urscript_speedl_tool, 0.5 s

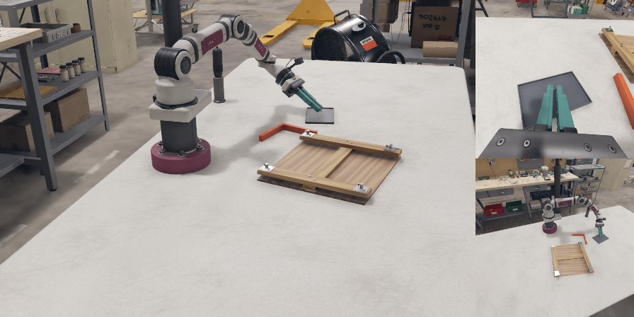R 253 628 1789, 69 57 -45, -54 0 -84, 6. Camera 1419, -1 41 91, 100 4 0

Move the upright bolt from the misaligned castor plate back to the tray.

speedl(in_tool([-0.018, 0.002, 0.012, 0.00, 0.00, 0.00]), a=5)
rq_move(255)
